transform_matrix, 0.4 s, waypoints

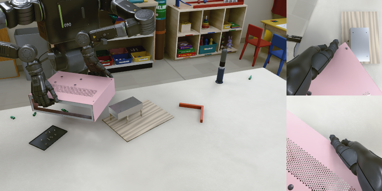R 282 -234 183, -15 55 -82, 67 -55 -49, 0, tips 64 96 79, 23 74 100, 5 73 104, -13 68 100, -31 62 86. L 300 -27 191, 57 -39 -72, 31 -71 63, 0, tips 63 -96 79, 23 -75 100, 5 -73 104, -12 -68 99, -31 -64 87. Base. Camera 1307 -519 792, -68 52 -52, 61 79 0
right matrix: 0.727 0.670 -0.150 0.282 0.624 -0.554 0.551 -0.234 0.286 -0.495 -0.821 0.183; gripper: 0.000; thumb: 0.064 0.096 0.079; index: 0.023 0.074 0.100; middle: 0.005 0.073 0.104; ring: -0.013 0.068 0.100; little: -0.031 0.062 0.086
left matrix: 0.758 0.314 0.572 0.300 0.589 -0.707 -0.392 -0.027 0.282 0.634 -0.720 0.191; gripper: 0.000; thumb: 0.063 -0.096 0.079; index: 0.023 -0.075 0.100; middle: 0.005 -0.073 0.104; ring: -0.012 -0.068 0.099; little: -0.031 -0.064 0.087
base: 0.000 0.000 0.000

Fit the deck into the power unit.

right matrix: 0.724 0.672 -0.154 0.282 0.633 -0.559 0.536 -0.233 0.275 -0.486 -0.830 0.186; index: 0.023 0.073 0.100; little: -0.030 0.062 0.087
left matrix: 0.759 0.323 0.566 0.298 0.589 -0.712 -0.383 -0.026 0.279 0.624 -0.730 0.194; thumb: 0.062 -0.097 0.079; index: 0.023 -0.073 0.100; little: -0.031 -0.063 0.086
base: 0.002 -0.021 0.017
